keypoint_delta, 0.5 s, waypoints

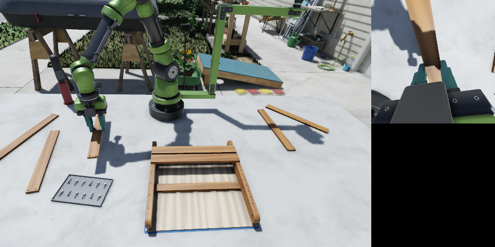R -310 484 605, 1 100 0, -98 1 -22, 32. Camera 551, 3 60 80, 100 -5 0

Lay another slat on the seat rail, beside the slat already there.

R628461403488497530531502492
